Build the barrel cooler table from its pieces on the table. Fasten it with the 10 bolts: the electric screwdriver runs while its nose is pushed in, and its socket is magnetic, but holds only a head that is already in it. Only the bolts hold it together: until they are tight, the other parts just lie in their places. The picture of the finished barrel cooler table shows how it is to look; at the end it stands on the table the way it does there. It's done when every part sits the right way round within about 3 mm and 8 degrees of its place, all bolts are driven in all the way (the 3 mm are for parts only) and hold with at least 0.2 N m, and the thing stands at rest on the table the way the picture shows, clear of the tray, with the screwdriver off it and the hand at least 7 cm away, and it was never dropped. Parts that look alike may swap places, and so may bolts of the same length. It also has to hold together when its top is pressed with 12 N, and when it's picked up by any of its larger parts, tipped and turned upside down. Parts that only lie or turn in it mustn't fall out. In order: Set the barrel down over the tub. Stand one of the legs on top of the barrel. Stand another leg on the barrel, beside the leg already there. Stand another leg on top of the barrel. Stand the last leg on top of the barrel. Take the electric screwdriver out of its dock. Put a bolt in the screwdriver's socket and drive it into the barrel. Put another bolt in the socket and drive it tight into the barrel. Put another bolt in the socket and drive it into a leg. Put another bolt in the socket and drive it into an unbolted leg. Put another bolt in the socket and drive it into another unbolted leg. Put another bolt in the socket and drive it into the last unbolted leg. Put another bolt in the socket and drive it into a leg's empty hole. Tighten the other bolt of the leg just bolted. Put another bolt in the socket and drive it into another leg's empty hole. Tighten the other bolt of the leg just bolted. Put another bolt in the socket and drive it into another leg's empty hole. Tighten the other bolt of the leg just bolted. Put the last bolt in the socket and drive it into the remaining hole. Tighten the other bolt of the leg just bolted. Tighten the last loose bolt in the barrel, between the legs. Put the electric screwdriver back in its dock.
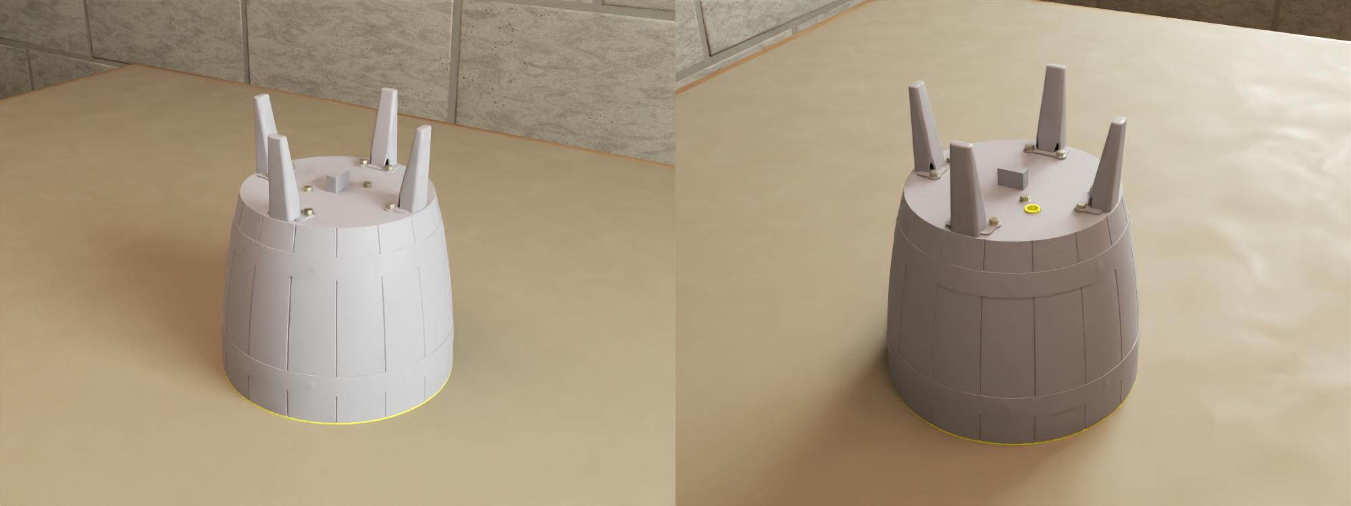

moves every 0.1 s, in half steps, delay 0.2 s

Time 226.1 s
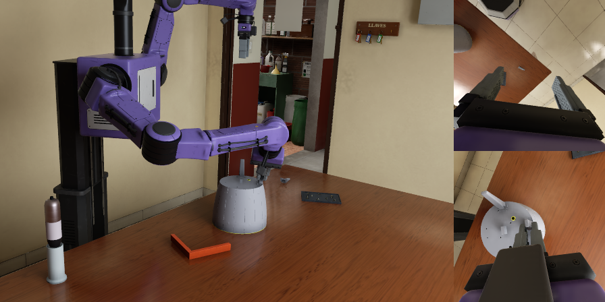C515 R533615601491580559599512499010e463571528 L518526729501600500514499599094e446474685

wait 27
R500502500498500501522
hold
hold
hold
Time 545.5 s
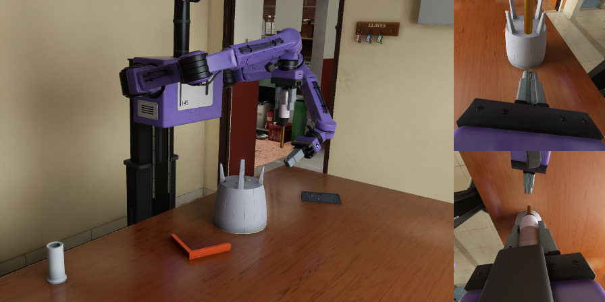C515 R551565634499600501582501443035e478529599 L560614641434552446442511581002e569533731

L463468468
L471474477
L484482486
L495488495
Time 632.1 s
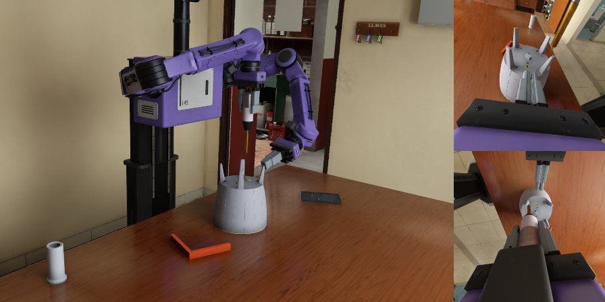C515 R518567617499600501582501443036e448534577 L536610620431543442435497576002e561528710

R498562501 L461522463507498486500
R501554504 L464526464
R502538501 L470526471
R500522500 L478520479
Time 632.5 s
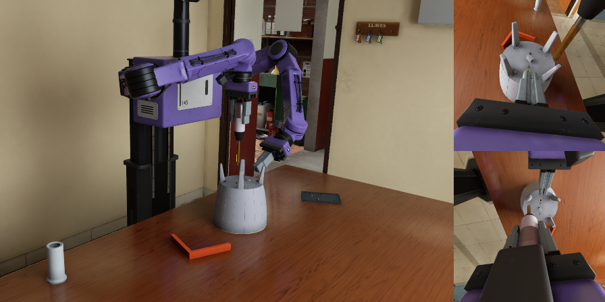C515 R513576615499600501582501443036e443539575 L530612614439557445433500574002e554522703

R500512500 L487512489
R500506500 L495508495
R498506501
R498506501 L500504500
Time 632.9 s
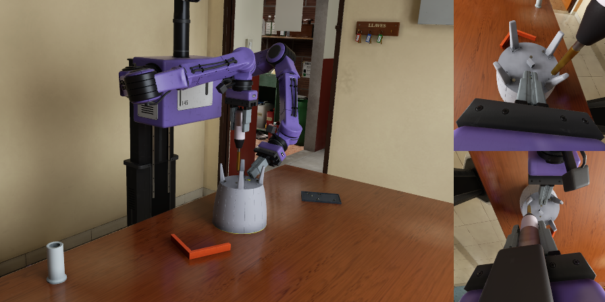C515 R514582615499600501582501443036e443542574 L526616610440558445433500574002e552525698

L500506500
hold
L498506501
hold
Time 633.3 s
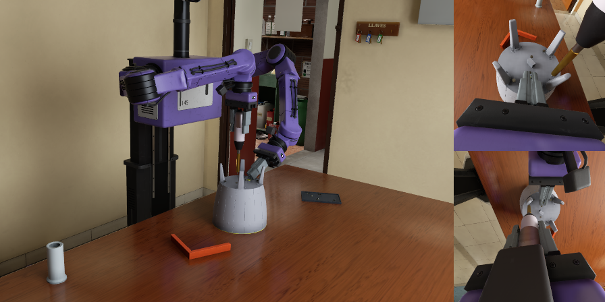C515 R514583615499600501582501443036e442542574 L526617610440558445433501574002e552525698

hold
hold
hold
hold
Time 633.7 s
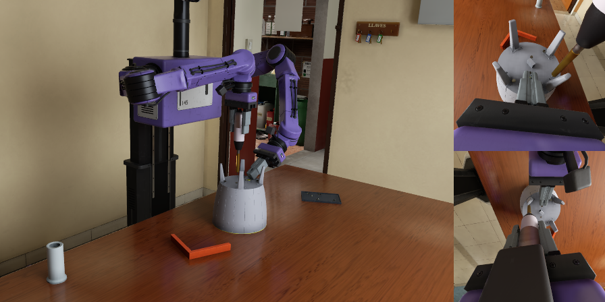C515 R513583615499600501582501443036e442543574 L526617610440558445433501574002e553526698

hold
hold
hold
hold
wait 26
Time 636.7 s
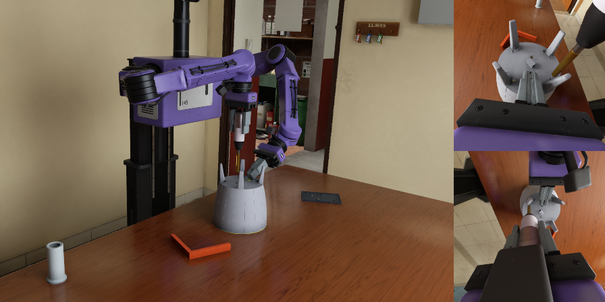C515 R513583615499600501582501443036e442543574 L526617610440558445433501574002e553526698

hold
hold
hold
hold
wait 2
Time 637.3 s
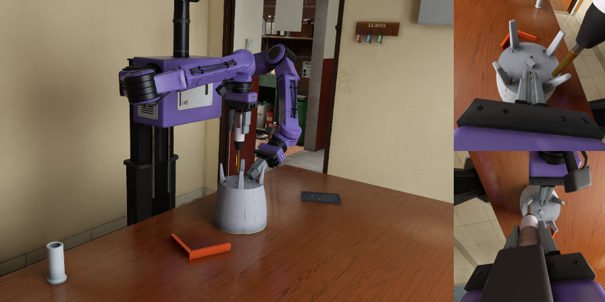C515 R513583615499600501582501443036e442543574 L526617610440558445433501574002e553526698

hold
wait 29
R502500499
R502502499
R504504499
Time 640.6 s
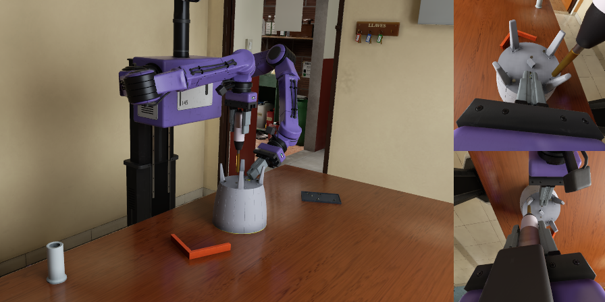C515 R513583615499600501582501443036e442543574 L526617610440558445433501574002e553526698

R504504499
hold
R502502501
R501502502
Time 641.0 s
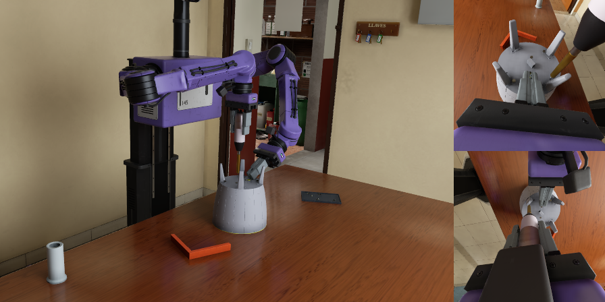C515 R514584615499600501582501443036e443543574 L526617610440558445433501574002e553526698

R501502502
hold
R502500499
hold
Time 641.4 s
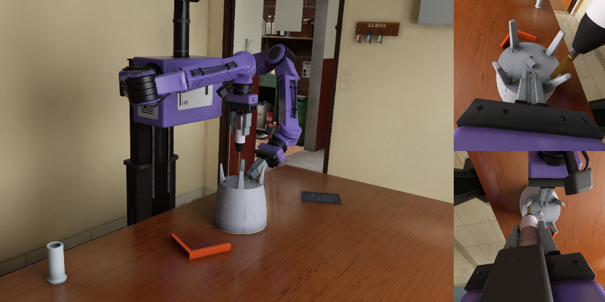C515 R514584616499600501582501443036e443543574 L526617610440558445433501574002e553526698

hold
hold
R500498500
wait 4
R500500500
hold
R500502500
R500502500
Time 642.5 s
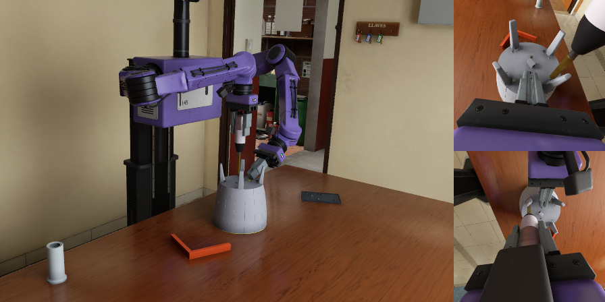C515 R514585616499600501582501443036e443543574 L526617610440558445433501574002e553526698

R500502500
R502502499
hold
hold
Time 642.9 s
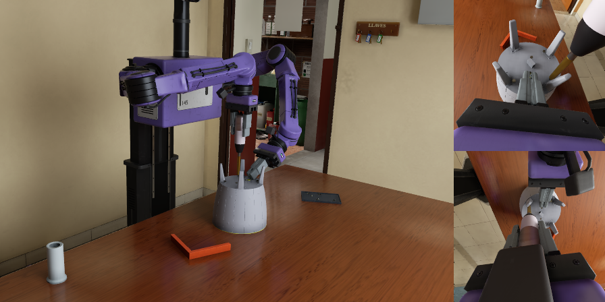C515 R514585616499600501582501443036e443544574 L526617610440558445433501574002e553526698

hold
R501500502
hold
hold
